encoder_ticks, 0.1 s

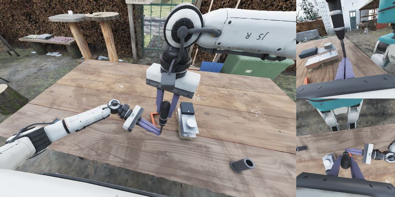R joints 107 17 -90 103 -73 91 -75, 373 -14 281, -1 0 -100, 32 95 -1, 33. L joints 36 38 -60 88 -56 62 -91, 375 -2 95, -24 -91 -32, -96 26 -1, 2. Torso joints 375. Base. Head 9 47. Camera 149 12 584, 67 11 -73, 16 -99 0
3261,2240,1029,3225,1222,3089,1197,33,2457,2479,1370,3045,1409,2753,1009,2,375,0,0,2048,2151,2584

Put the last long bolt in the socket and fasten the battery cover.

3254,2239,1038,3224,1216,3097,1125,0,2457,2479,1371,3044,1411,2754,1008,0,375,0,0,2048,2150,2583
